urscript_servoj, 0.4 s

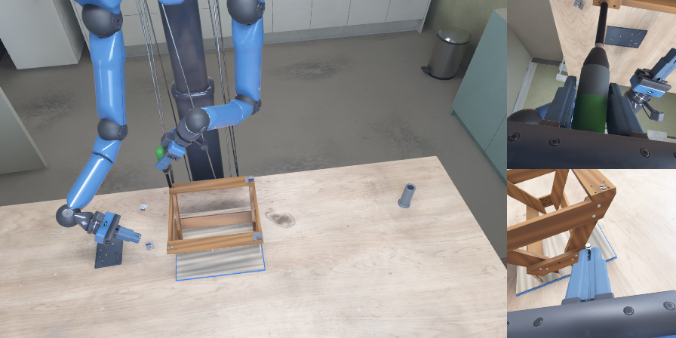R joints 29 13 62 62 -95 70, 496 -223 937, 23 87 -43, 97 -26 0, 2. L joints -38 -4 125 34 -96 -45, 307 -115 1096, -6 -65 -76, 100 -8 -1, 38. Torso joints 832. Base. Camera 1253 102 2051, -67 7 -74, 13 99 -3
servoj([0.5082, 0.2311, 1.0734, 1.0802, -1.6621, 1.2212]) # right
rq_move(250) # right
servoj([-0.6570, -0.0619, 2.1818, 0.5861, -1.6693, -0.7923]) # left
rq_move(151) # left
set_torso([0.832])
set_base([0.000, 0.000, 0.0000])

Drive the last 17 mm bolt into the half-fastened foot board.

servoj([0.5081, 0.2329, 1.0711, 1.0799, -1.6620, 1.2208]) # right
rq_move(255) # right
servoj([-0.6628, -0.0646, 2.1738, 0.5794, -1.6599, -0.7944]) # left
rq_move(178) # left
set_base([0.000, 0.000, -0.0001])
